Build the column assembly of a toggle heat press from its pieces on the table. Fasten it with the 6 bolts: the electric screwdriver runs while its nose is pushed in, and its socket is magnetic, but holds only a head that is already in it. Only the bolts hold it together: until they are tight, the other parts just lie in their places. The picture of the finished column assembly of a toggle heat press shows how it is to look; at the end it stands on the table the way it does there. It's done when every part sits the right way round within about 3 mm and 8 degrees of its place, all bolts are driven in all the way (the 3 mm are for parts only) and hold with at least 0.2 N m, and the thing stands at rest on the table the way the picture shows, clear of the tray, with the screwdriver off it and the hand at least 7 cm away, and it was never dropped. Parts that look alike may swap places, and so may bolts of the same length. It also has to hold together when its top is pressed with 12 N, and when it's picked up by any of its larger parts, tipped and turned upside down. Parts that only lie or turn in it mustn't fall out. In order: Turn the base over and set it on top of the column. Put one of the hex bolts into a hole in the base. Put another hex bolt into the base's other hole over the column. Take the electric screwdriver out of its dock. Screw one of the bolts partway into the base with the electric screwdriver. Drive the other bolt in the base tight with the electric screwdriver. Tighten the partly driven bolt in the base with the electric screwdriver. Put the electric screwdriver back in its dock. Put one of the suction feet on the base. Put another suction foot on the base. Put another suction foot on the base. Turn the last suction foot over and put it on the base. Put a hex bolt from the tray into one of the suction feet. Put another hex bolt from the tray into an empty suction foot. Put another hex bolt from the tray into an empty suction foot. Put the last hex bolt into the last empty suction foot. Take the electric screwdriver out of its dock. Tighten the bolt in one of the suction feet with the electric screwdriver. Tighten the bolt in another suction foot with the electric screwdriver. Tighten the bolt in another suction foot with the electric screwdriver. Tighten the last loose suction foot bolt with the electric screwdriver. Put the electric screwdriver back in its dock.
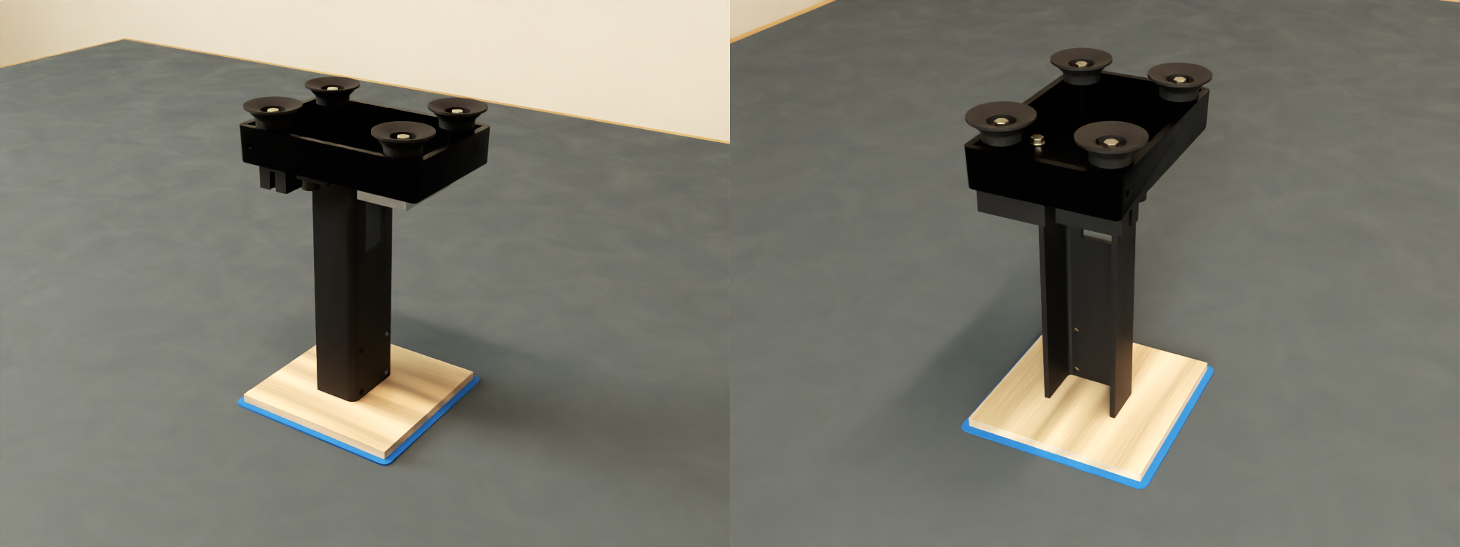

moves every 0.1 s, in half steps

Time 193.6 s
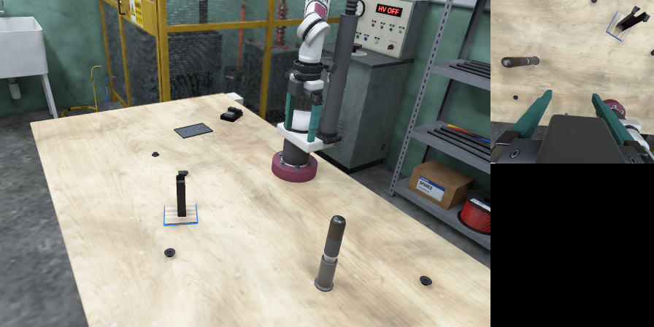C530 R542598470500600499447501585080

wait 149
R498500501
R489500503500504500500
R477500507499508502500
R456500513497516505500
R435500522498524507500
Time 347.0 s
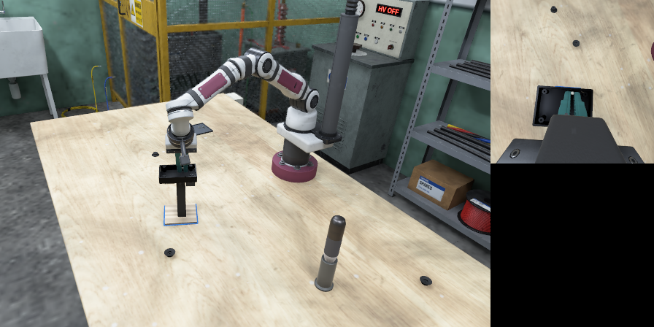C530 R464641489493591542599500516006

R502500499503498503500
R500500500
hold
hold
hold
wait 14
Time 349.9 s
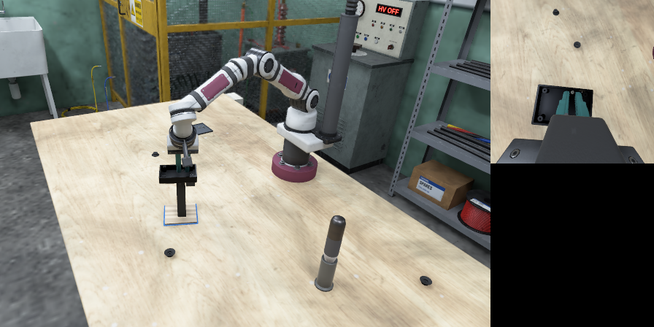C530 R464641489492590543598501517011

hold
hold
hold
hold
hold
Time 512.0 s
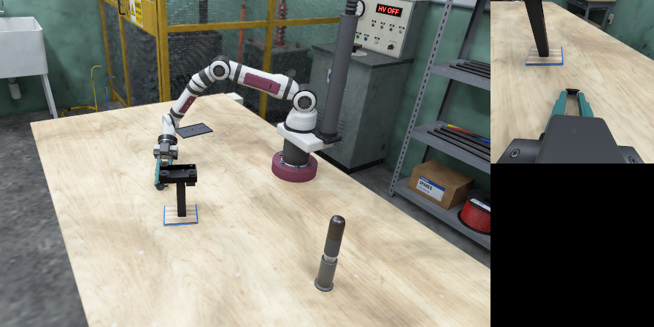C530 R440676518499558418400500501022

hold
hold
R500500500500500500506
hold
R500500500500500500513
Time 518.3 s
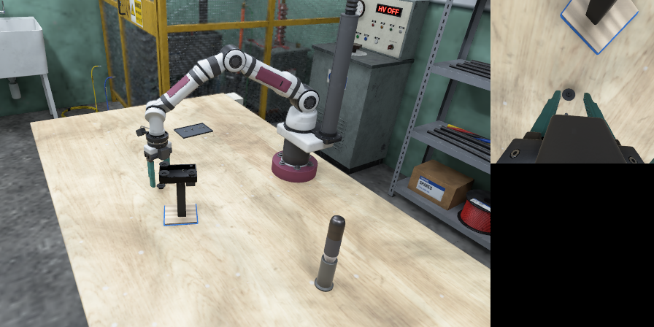C530 R440673516499600499431499427046

R502520512
R500520508
R499518504
R499512502
R500506500
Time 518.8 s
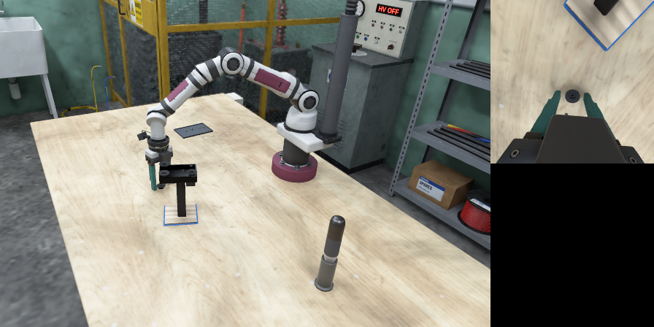C530 R440677518500600500431499427046

hold
hold
R500498500500500500497
hold
R500500500500500500497
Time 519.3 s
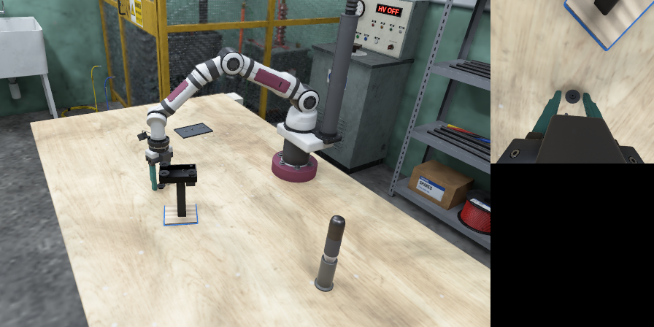C530 R440677518499600500431499427043

hold
R500500500500500500497
hold
R500500500500500500497
hold
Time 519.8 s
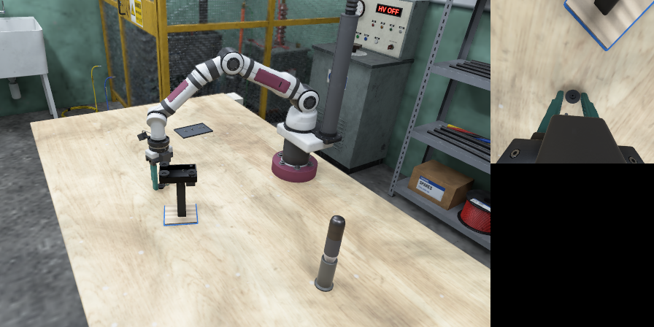C530 R440677518499600500431499427034

R500500500500500500497
hold
R500500500500500500497
hold
R500500500500500500497
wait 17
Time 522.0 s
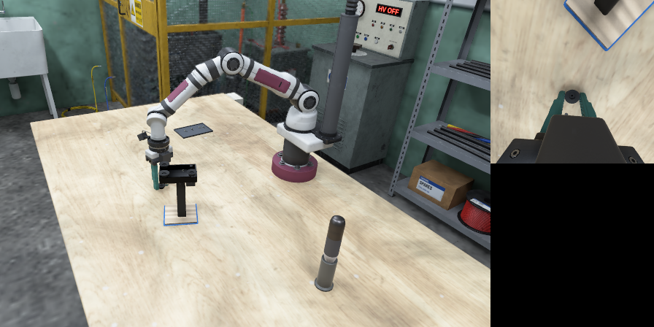C530 R440677518499600500431499427029

R500494500
R500476500
R503460497
R508456491
R516452483
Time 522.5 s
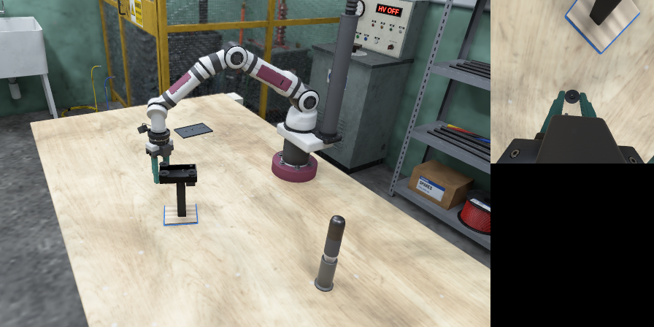C530 R442669516499600499431499427029

R525440472
R533426463500500500500
R538418459
R541412456499500502500
R543410456497500503500
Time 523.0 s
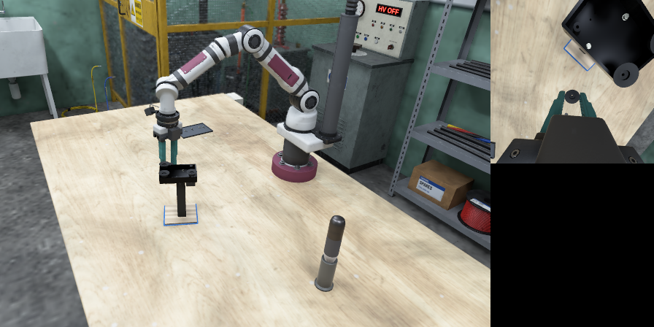C530 R450651507497600499431497427029

R541412456497500503500
R538416459497500503500
R535426462497498503500
R537446464498500499500
R543468464501500496500
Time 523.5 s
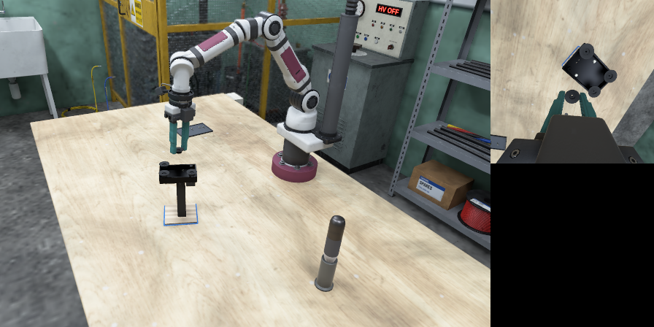C530 R461630496494600497432493427029

R552490464503500491500
R553508467505500488500
R534522479
R514528492
R503518497
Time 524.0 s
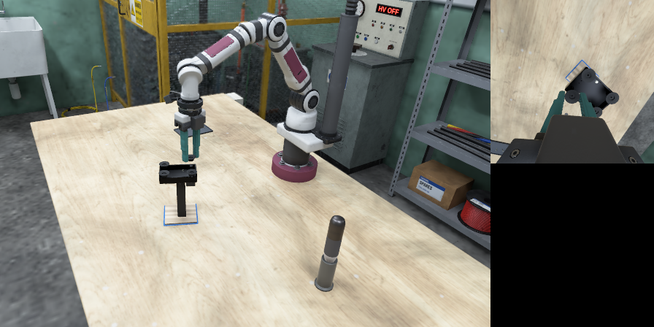C530 R470633490500600499432499427029

R500506500
hold
hold
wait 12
R500502500
R500510500
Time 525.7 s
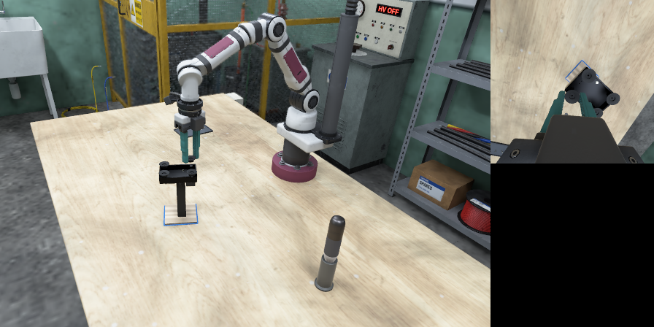C530 R470634490500600499432499427029

R500516500
R502516499
R502512499
R500510500
R500506500
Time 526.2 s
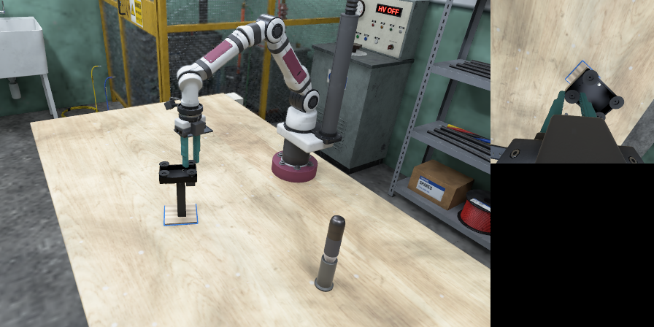C530 R470637490500600499432499427029

hold
hold
R500500500
hold
hold
R500500500502500499509
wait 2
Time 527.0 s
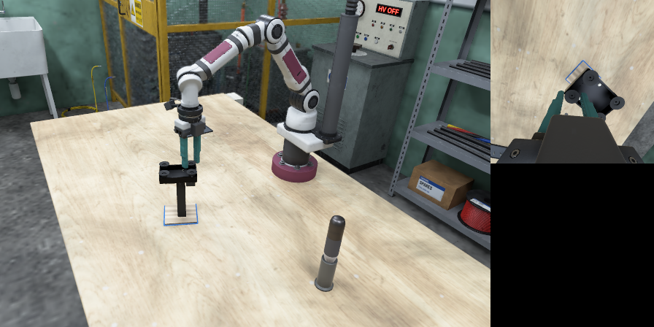C530 R470638490500600500432500427038

hold
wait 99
R500492500
R501474502
R497466511502500506500
R492474528508498512500
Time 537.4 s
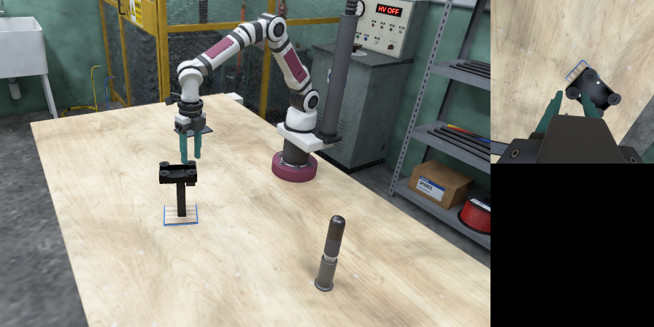C530 R470634491499600500432499427038

R484486551515494523497
R477494578522490533500
R473496598525488541497
R470494609524484545500
R471496611519484542497
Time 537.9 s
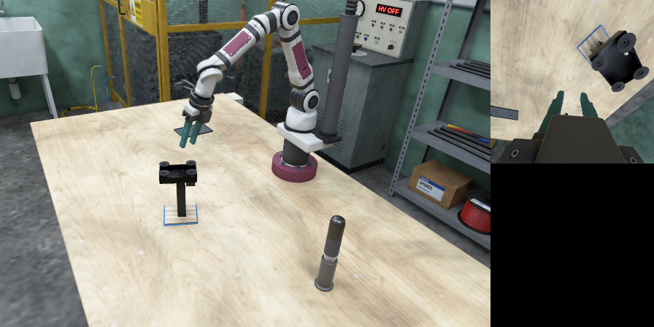C530 R464631512468594515440492420032

R472498609513484536500
R469502605509488529497
R465510600505490524500
R466518594499494517497
R464526588495496512500
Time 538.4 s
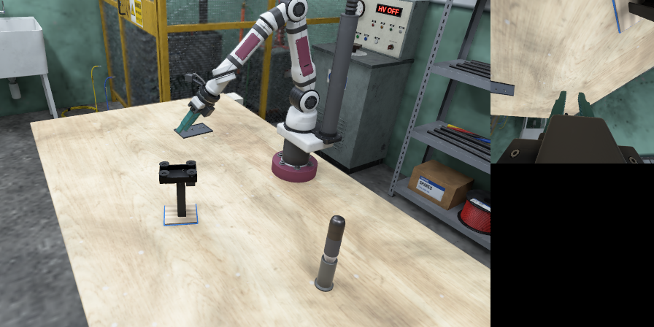C530 R455633539445582514452482414023

R461532587493498506497
R464536588490500503500
R469536591487502500497
R474536594484500496500
R474536595484500496497
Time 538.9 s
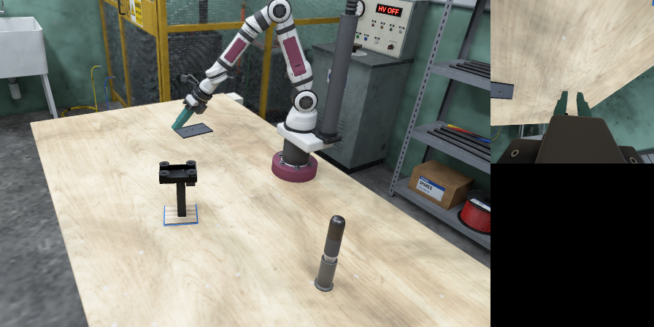C530 R446643562443582504453472416017

R479534598484500494500
R486532600484500490500
R495534602486498488500
R502536604487498485500
R506536605489496484500
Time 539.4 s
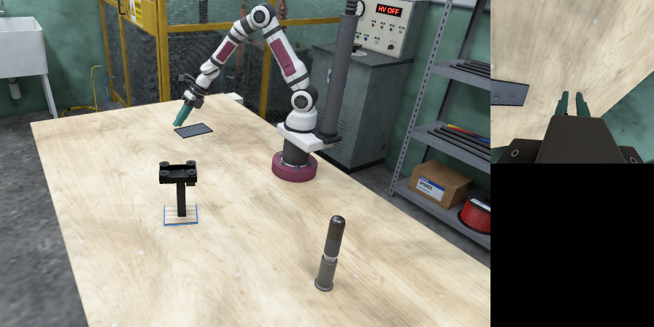C530 R444651586450586491452464420014

R511540607494492481500
R518542609497490478500
R527542611503490474500
R534540613508490470500
R540538611513490467500
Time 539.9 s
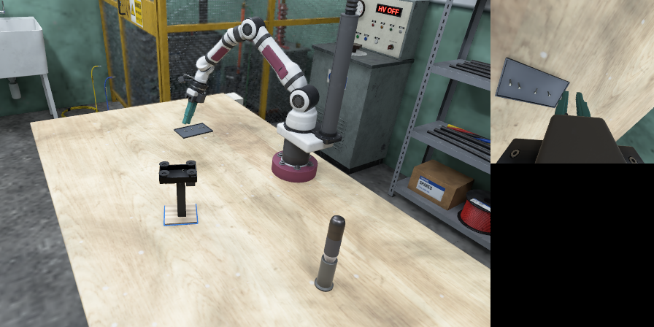C530 R448661614469594484453470417014

R543538608517490466500
R541534596517492468500
R535528573515496475500
R523526547514498483500
R511532522508498491500
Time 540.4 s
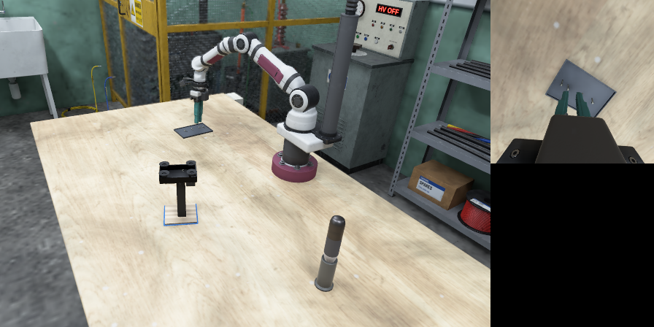C530 R459670638497600495454494411014

R502530508
R501518502
R500506500502500499500
R500500500
hold
